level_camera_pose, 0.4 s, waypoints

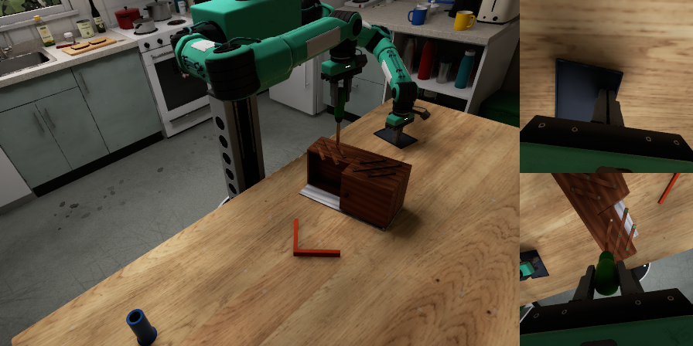R 197 453 907, 1 100 -1, -87 0 -49, 34. L 482 767 1130, 0 100 0, -84 0 -54, 2. Base. Camera 1544, -6 61 79, 100 10 0
R549613477501600499413500451034 L620692533500600500416500446002 B500500500

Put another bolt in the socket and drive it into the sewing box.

R550614477500600499413500451000 L621693533500600500416500446000
